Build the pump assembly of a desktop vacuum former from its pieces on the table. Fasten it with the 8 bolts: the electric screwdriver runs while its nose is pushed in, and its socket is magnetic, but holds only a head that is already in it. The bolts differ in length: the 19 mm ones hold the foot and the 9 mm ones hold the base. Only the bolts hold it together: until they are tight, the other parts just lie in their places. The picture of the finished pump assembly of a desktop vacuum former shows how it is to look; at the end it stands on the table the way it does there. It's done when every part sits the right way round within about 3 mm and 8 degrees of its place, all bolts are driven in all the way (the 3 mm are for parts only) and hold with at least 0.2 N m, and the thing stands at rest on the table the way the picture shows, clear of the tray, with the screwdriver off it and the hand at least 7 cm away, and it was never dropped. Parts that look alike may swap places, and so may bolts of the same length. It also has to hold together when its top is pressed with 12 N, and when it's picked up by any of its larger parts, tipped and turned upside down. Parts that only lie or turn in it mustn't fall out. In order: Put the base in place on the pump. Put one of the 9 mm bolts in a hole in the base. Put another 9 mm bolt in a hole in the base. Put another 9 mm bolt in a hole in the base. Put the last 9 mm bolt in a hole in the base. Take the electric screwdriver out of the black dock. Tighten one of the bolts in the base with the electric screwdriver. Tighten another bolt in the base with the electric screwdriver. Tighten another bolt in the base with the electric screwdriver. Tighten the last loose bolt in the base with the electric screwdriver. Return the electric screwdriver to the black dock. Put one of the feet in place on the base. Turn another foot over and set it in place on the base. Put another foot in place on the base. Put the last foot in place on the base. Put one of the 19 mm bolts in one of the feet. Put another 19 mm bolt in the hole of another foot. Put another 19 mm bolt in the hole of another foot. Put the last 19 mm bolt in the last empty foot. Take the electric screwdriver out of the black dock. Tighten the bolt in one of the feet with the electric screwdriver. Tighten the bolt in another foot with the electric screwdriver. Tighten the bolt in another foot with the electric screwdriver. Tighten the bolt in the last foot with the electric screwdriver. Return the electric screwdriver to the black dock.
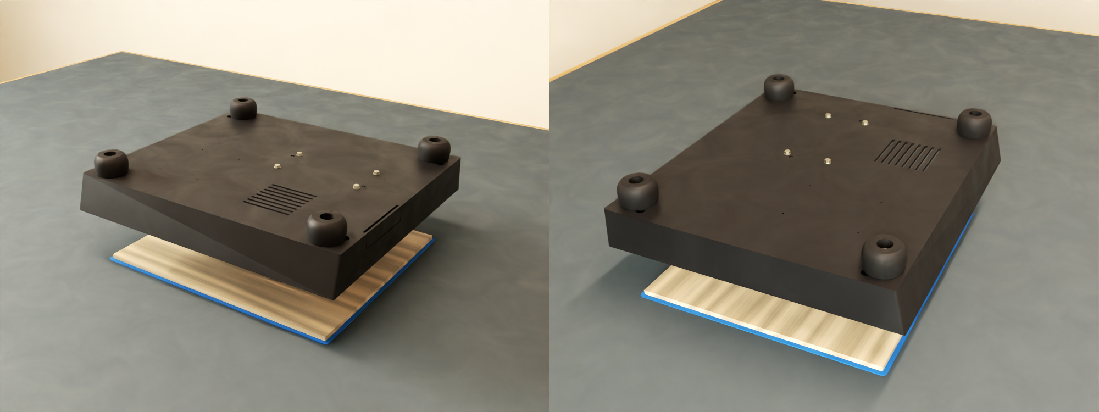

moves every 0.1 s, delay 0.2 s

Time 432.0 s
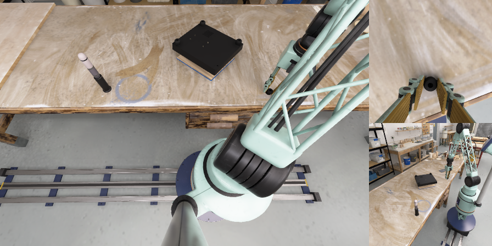C565 R618656370500600500587500450033e595460340 E474565

R480481506500484500500
R475485508500474500500
R473488508500467500500
R470490510500465501500
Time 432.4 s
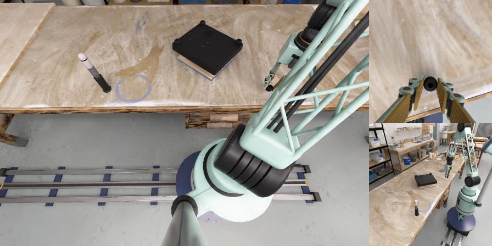C565 R614649371501600500592499461033e588455335 E474565

R467490511500464501500
R466490511500464502500
R466491511500464502500
R466490512500464502500
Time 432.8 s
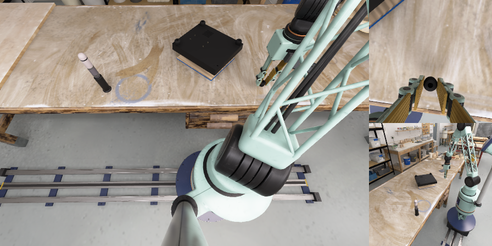C565 R601644376502600500599498510033e578451334 E474565

R465489512500464502500
R465488510500464502500
R465488509500464502500
R466489509500464502500
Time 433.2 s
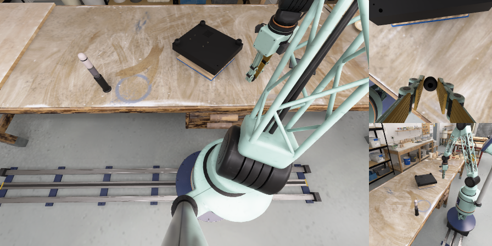C565 R587640381502600500581498559033e567449333 E474565

R466490510500464502500
R466490510499464503500
R465489510500464503500
R465489511500464502500
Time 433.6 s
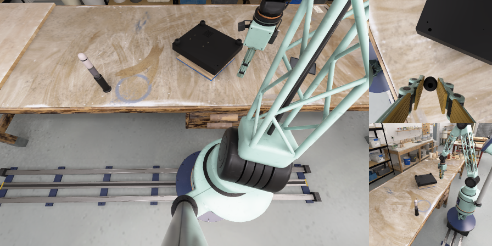C565 R572635384502600501539498592033e557446331 E474565

R465489510500464502500
R465489511500464502500
R466489510500465502500
R470490510500466502500
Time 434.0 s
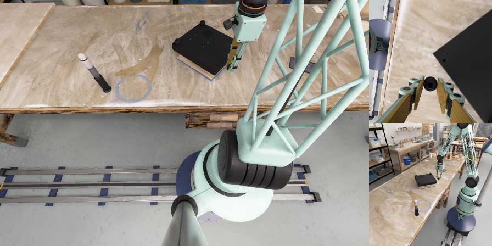C565 R558631389502600501487500599033e549445328 E474565

R474493508499468502500
R477497506499475503500
R481501505500483502500
R489508503500491502500
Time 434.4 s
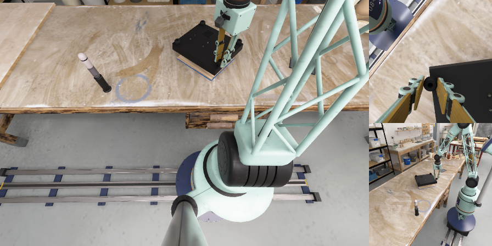C565 R545626392502600500441501581033e543444327 E474565

R496513502
R500510501
R500503500
hold
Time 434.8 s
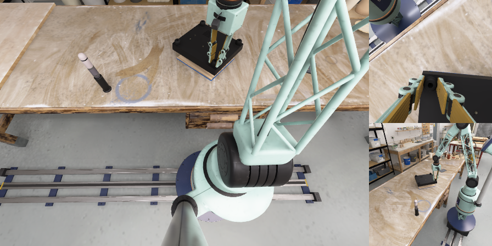C565 R539629394500600500429500570033e540445330 E474565

hold
hold
hold
hold
hold
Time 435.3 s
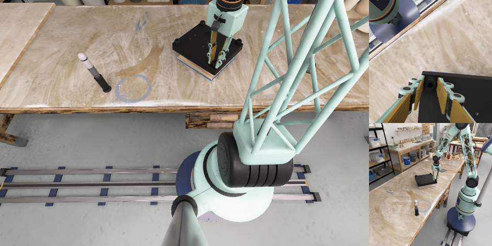C565 R539630394500600500429500570033e541446331 E474565

hold
R500501500
R500503499
R501505499
R501504500
hold
R500501500
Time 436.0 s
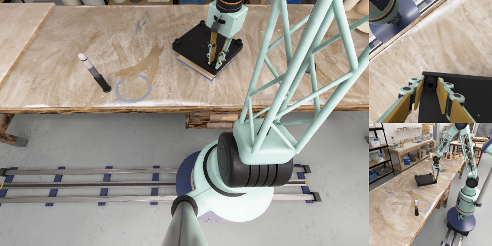C565 R540631394500600500429500570033e541446332 E474565

hold
hold
hold
hold
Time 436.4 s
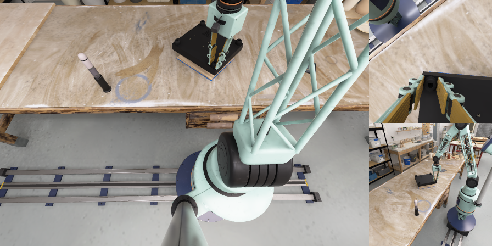C565 R540631394500600500429500570033e541446332 E474565

hold
hold
R500501500500500500514
R500501500500500500512
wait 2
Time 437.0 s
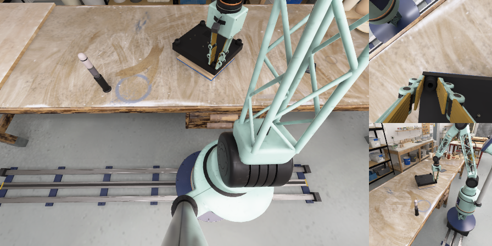C565 R540631394500600500429500570033e541446332 E474565

hold
hold
hold
hold
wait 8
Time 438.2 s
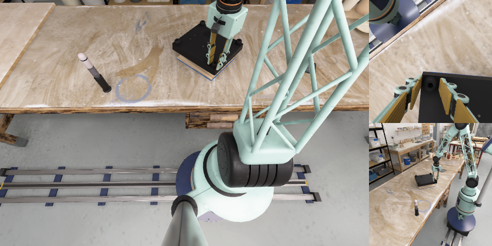C565 R540631394500600500429500570045e541446332 E474565

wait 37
R500495500
R500488501500500500467
R509480502500502500500
R522476505500505500500
R537476507500509500500
R546480509500512500500
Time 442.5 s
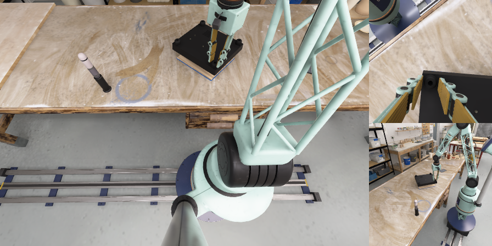C565 R541627394500600500430500571033e542444328 E474565

R553486510500512499500
R556490510499511499500
R558493510499511498500
R559495511499511497500
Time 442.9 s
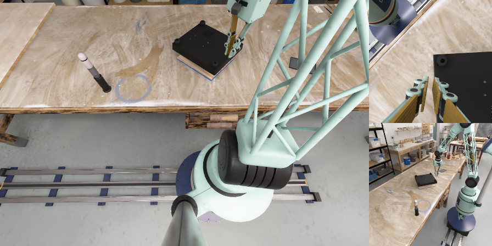C565 R559618397498600501441498581012e550442322 E474565

R557497509500513497500
R556499510500516497500
R555499510500517497500
R555500511500516497500
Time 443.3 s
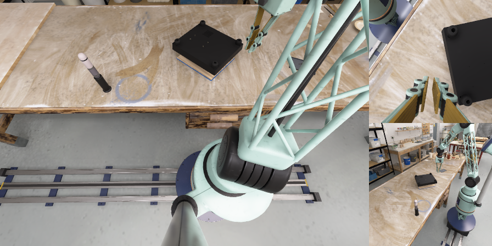C565 R583615402498600501455498589012e560444325 E474565

R556501511499515497500
R557500511499515497500
R557500512500514497500
R558501511500514497500
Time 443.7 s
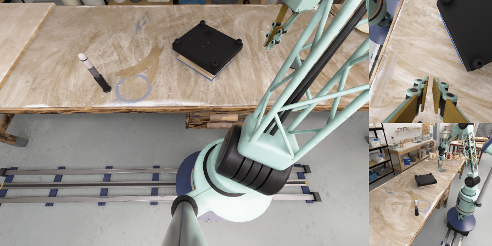C565 R606615406498600500477499597012e571448329 E474565

R557504511500515497500
R557506512500516497500
R556507512500516497500
R555510512500517497500
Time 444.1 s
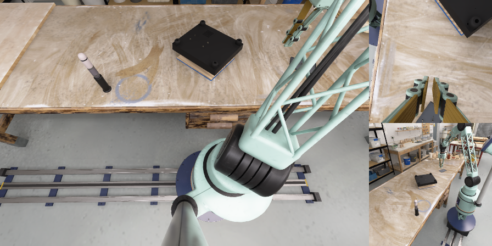C565 R630615411498600500498500600012e584453335 E474565

R554513511501516497500
R554518511501514497500
R552523511501513497500
R550528511500512498500
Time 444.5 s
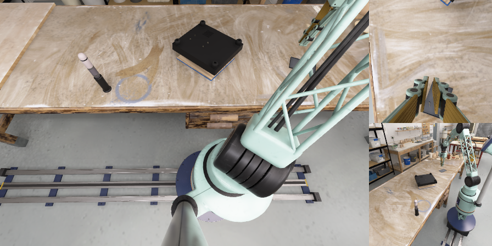C565 R653618415499600499522501598012e597461341 E474565

R547534509500512498500
R543540508501513497500
R538543507501513497500
R534542506501513497500
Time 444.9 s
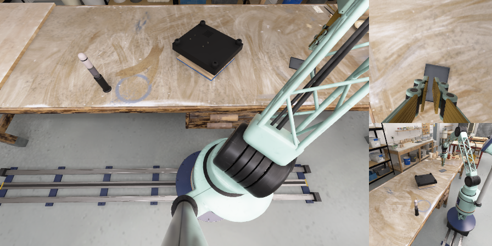C565 R674629419499600499539502592012e613473349 E474565

R529538505501511497500
R522531503502507497500
R513524502501504498500
R506520501
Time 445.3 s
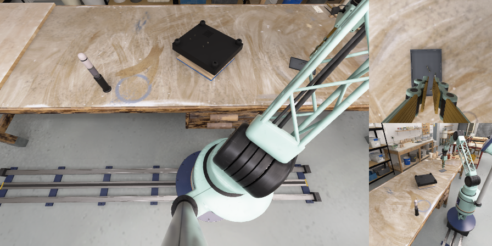C565 R688645422500600498555502583012e625487356 E474565

R501514501501500498500
hold
hold
hold
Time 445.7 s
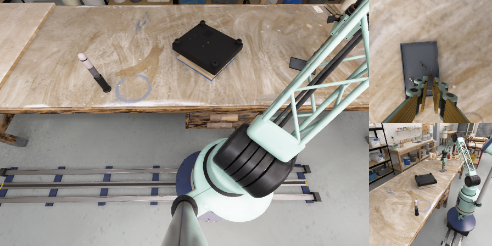C565 R692654422500600499558501581012e629492358 E474565

R500501500
hold
hold
hold
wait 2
